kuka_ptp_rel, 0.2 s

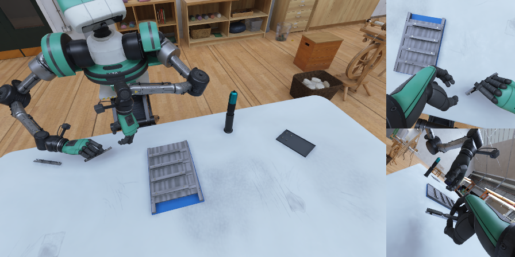R joints 26 65 -40 113 -50 34 98, 436 -108 68, 21 53 -82, 21 79 57, 3, tips 18 34 106, 19 59 107, 7 45 62, -10 43 56, -22 42 51. L joints 71 35 -64 117 69 -93 121, 415 -10 139, -31 -62 -72, -61 -45 65, 31, tips 15 -24 124, 24 -69 125, 6 -70 125, -10 -40 66, -21 -39 59. Torso joints 210. Base. Camera 998 214 694, -70 12 -71, 22 97 -5

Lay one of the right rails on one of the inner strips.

R: PTP_REL {A1 -11.13, A2 -0.06, A3 6.51, A4 4.21, A5 7.12, A6 -6.95, A7 -8.80}
R: GRIP(0.2)
R: SET_index({index_x 0.9, index_y -0.6, index_z -0.1})
L: PTP_REL {A1 -1.79, A2 -2.15, A3 -1.53, A4 -0.61, A5 -2.15, A6 1.41, A7 3.11}
L: GRIP(30.4)
